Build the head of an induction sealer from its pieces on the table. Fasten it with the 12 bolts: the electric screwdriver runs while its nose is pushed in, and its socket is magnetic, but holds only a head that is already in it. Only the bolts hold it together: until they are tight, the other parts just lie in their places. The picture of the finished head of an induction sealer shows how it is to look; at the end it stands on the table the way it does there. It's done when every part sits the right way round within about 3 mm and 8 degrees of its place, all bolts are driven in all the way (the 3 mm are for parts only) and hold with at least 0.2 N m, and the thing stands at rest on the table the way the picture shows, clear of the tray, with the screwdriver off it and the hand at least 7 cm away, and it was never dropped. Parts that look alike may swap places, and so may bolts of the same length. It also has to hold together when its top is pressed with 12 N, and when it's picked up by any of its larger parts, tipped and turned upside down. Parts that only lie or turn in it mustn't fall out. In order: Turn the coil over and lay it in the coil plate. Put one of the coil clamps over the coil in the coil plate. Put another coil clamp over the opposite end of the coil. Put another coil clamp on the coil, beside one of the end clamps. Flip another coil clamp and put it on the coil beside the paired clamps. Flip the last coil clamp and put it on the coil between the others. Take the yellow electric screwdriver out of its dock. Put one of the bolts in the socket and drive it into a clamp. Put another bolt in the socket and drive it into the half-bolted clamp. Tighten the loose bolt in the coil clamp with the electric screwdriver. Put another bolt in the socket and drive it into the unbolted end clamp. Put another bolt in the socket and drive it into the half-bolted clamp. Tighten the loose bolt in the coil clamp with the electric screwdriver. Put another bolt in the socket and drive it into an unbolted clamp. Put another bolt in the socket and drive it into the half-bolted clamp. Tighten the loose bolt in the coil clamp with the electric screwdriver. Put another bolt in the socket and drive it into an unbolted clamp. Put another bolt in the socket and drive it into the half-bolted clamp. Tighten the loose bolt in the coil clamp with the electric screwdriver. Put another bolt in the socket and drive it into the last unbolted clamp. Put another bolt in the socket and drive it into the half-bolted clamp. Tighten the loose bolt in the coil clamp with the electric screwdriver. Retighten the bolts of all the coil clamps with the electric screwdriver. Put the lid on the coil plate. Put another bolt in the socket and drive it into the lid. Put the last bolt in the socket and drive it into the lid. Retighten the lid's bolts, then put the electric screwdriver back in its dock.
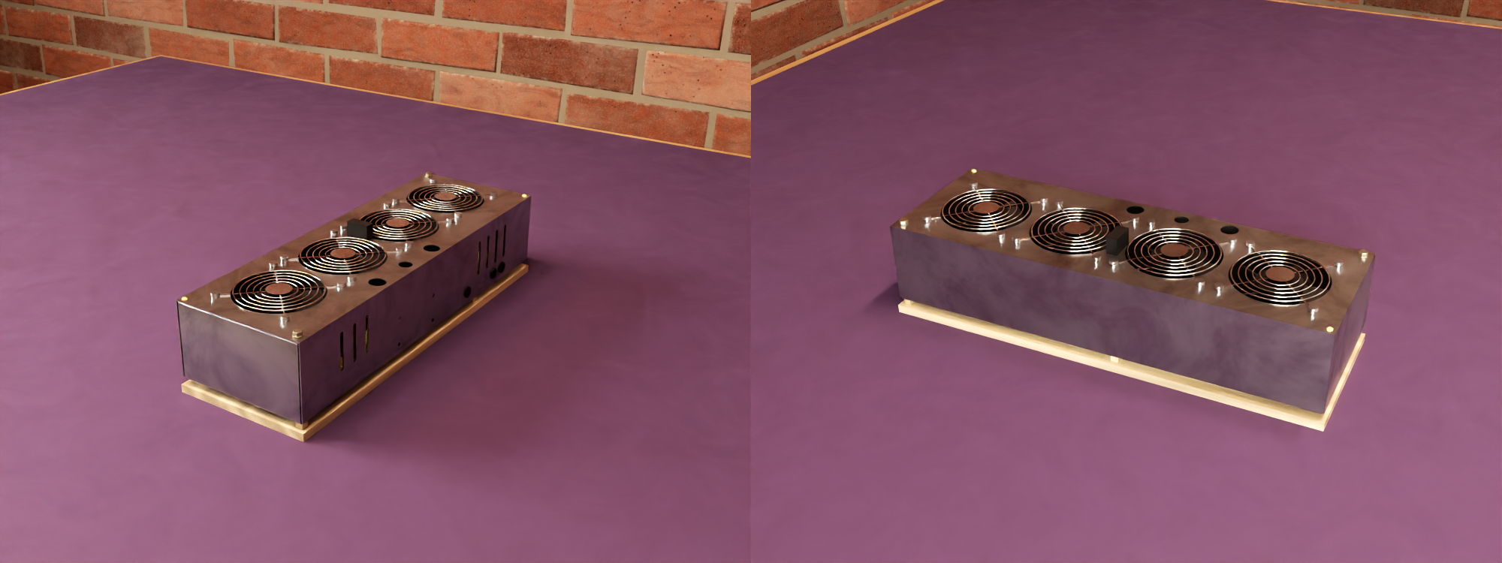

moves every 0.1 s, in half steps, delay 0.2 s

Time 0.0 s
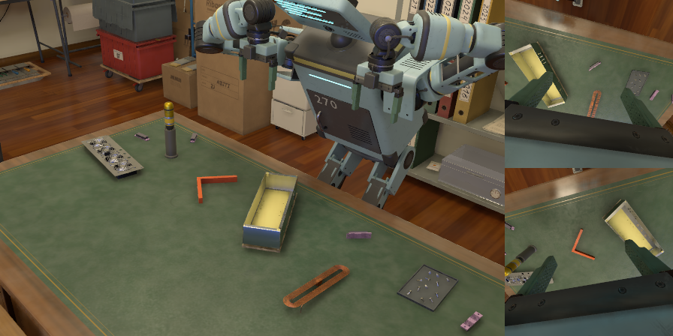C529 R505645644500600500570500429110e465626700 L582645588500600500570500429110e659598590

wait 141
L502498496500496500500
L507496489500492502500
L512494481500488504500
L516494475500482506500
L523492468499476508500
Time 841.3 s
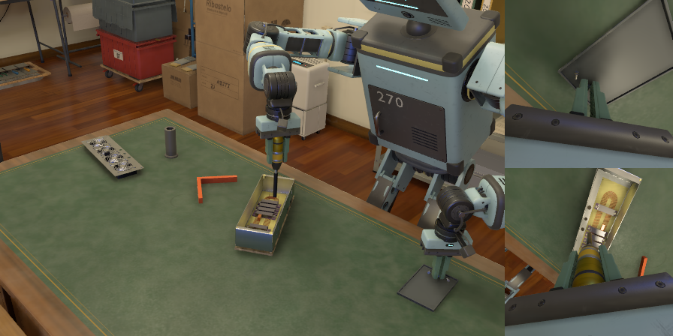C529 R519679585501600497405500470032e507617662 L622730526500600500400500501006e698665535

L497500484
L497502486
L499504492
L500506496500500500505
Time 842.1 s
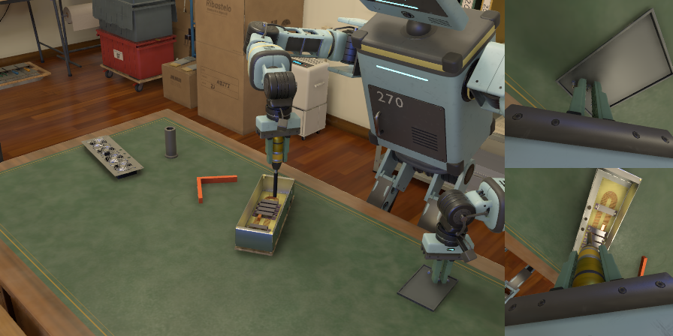C529 R519679585501600497405500470032e507617662 L621730522500600500400500501011e697665534

L501498518
L501500514
L501502508
hold
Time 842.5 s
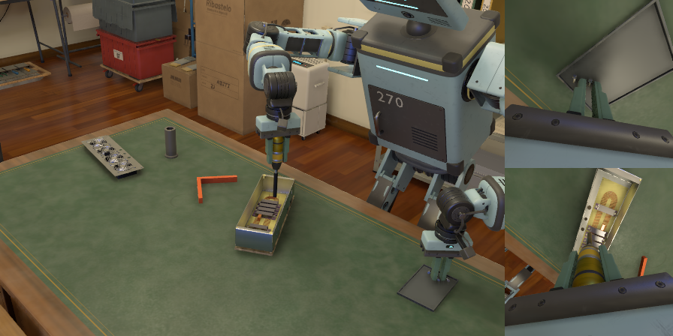C529 R519679585501600497405500470032e507617662 L622730525499600500400499501011e697666535

L500500500
L500500500500500500496
hold
hold
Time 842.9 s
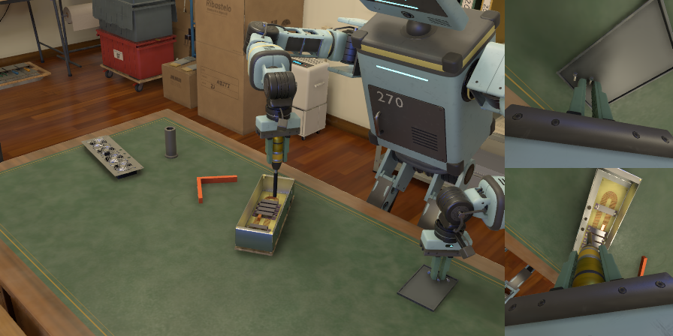C529 R519679585501600497405500470032e507617662 L622730525500600500400500501009e698666535

L500500496
L501500492
L499500490
L499500492
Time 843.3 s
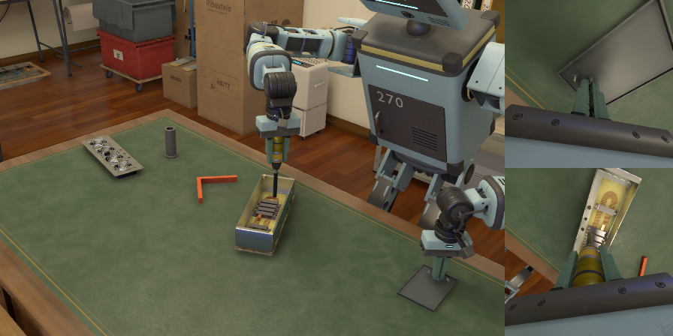C529 R519679585501600497405500470032e507617662 L622730525500600500400500501004e697666535

hold
L500502500
L500502500500500500495
hold
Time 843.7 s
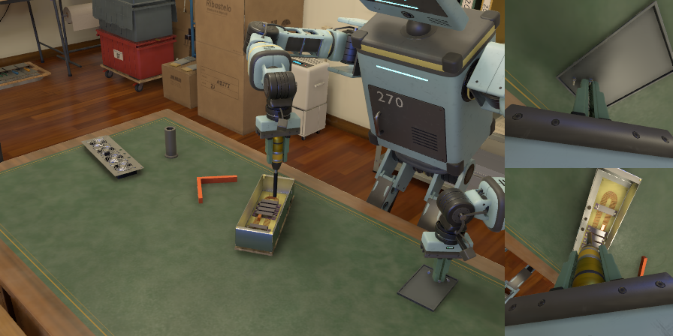C529 R519679585501600497405500470032e507617662 L621730523499600500400499501004e697666535

hold
hold
hold
hold
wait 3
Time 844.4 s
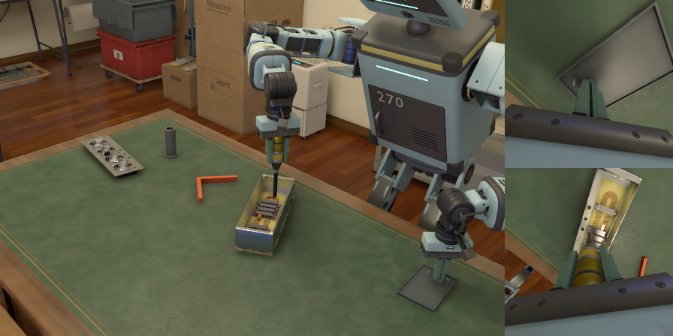C529 R519679585501600497405500470032e507617662 L621730523500600500400500501002e697666535

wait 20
R502498498 L500498500
R512494495 L500482500
R525486488 L500468502502496500500
R546476477 L494468506506484502500
R565470465 L483476511510470505500
R582466456 L469484518515452507500e488504495
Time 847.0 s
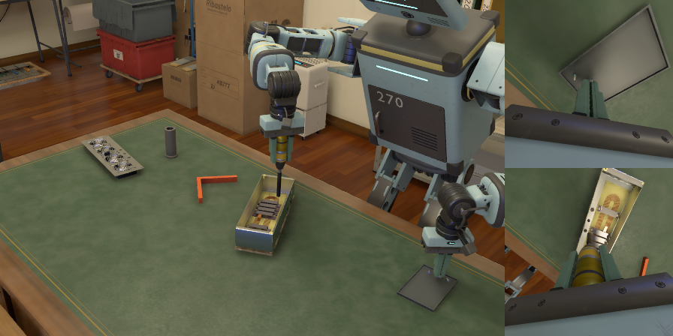C529 R524677582501600497405500470032e509616659 L621725524499600502400499495002e697664534

R590464451e547474437 L458488525523436510500
R592462449 L453488530529426508500e484520503
R590460453e555474442 L451488532532422504500
R579474464 L451492534536422501500e480530504
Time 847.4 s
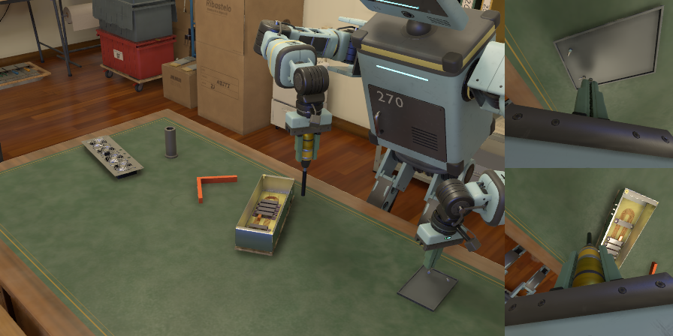C529 R542668571501600497405500470032e518611646 L612721529489598515412497452002e694666534

R563468465e545480461 L448482526538422499500
R542506479 L453494534543424493500e478532504
R523506486e517498485 L448478526541426491500
R508524499 L455494537547430486500e477536506
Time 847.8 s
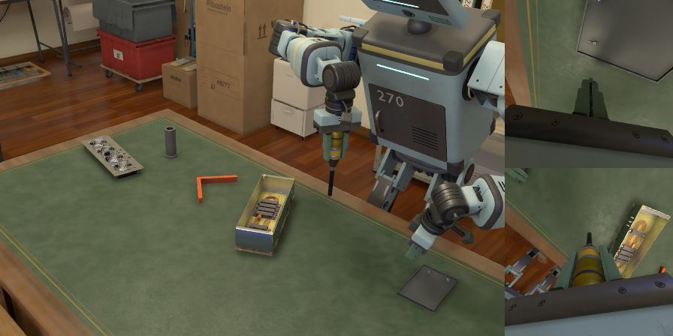C529 R556663563501600496405500470032e527608637 L601718535476592532453518414002e689670535

R502492496e504486500 L448474528547430486500
L457498539554434478500
L450478526552434480500
L453490532554438474500
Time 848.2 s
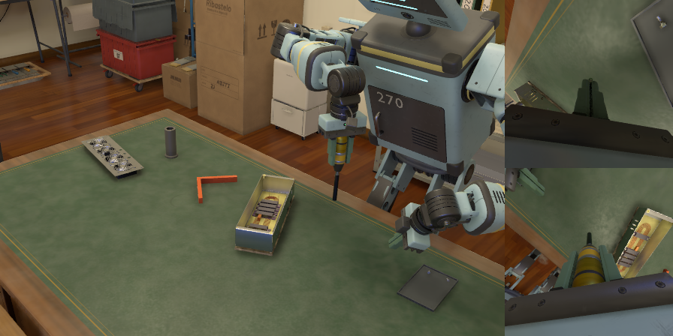C529 R558666563501600497405500470032e527609636 L591715543466580549504553415002e684676537

L453486530556442472500
L453484530558446470500
L455484531561448467500
L455482531563452465500
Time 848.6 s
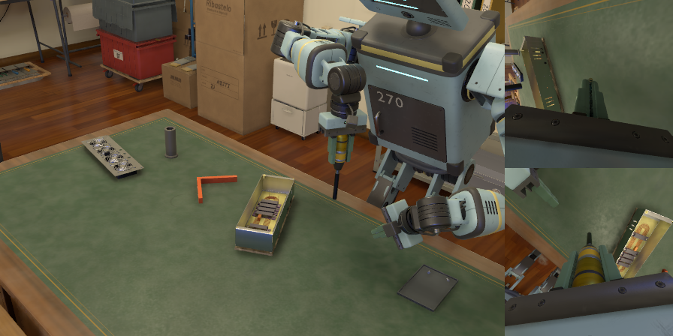C529 R557667563501600497405500470032e527609636 L581712550457565563548575455002e678681540

L454480528563454463500
L454482528565458461500
L454484528565464459500e467516509
L452484528568468457500
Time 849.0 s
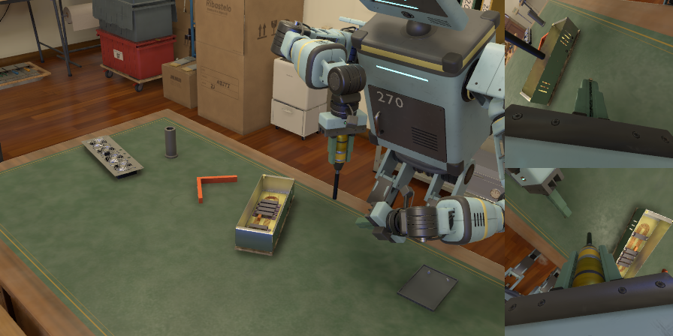C529 R557667563501600497405500470032e527609636 L572708555450549572573568505002e673685542

L452482526568472457500
L458482523561478461500
L466486521553484466500
R500498500 L477490516536490475500
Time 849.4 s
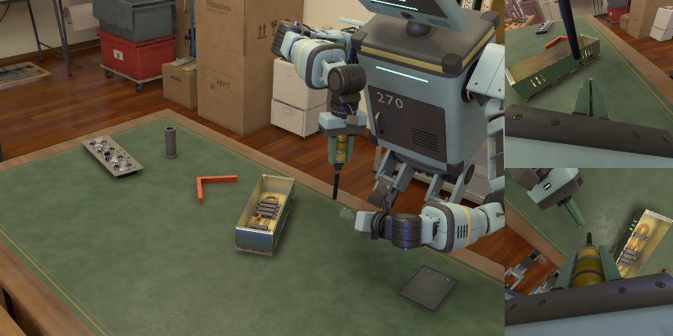C529 R557667563501600497405500470032e527610636 L561704562445526580584522550002e663689546

L485494509521494486500
L494496504510496495500
hold
L500500500
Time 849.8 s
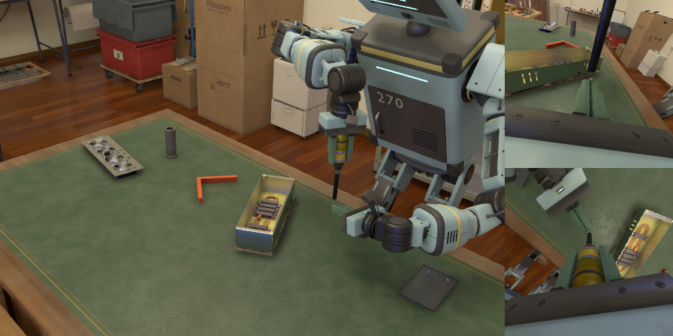C529 R557667563501600497405500470032e527610636 L557702564444517581582501557002e660690548

hold
hold
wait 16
R500504500
R502512500
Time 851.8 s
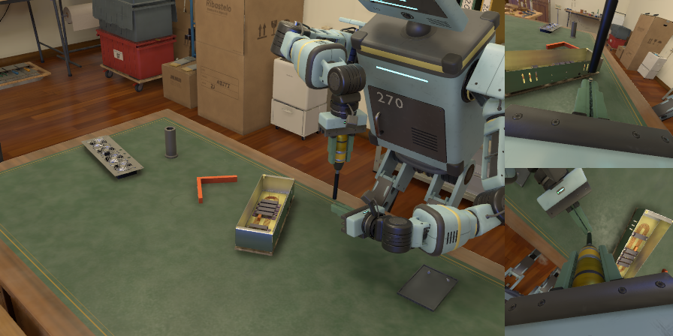C529 R557667563501600497405500470032e527610636 L557702564443517581582501557002e660690548

R504514500
R502510500
R502506500
R502504498
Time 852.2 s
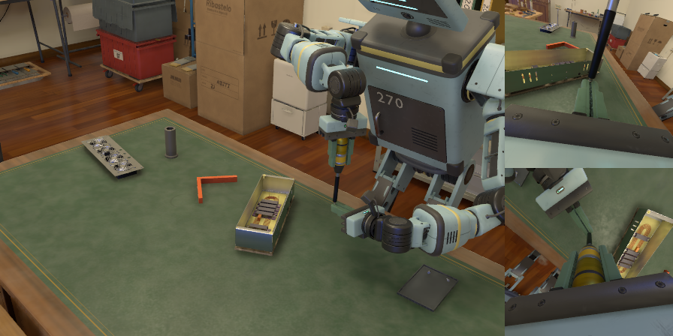C529 R558669563501600497405500470032e527611636 L557702564443517581582501557002e660690548

R502502498
R502502502
R500502504
R496500506 L500498500500500500500
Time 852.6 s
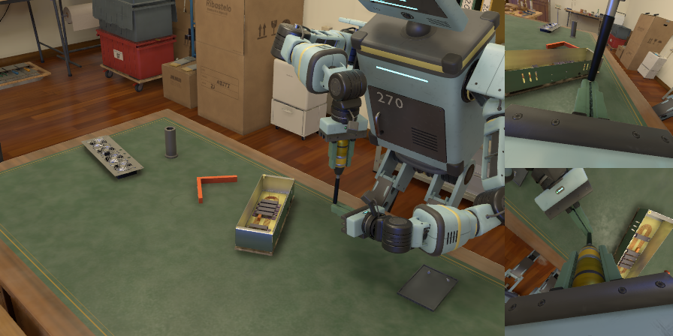C529 R558670563501600497405500470032e527611635 L557703564443517581582501557002e660690548

R496500502
R496502498
R500502496
R504500496
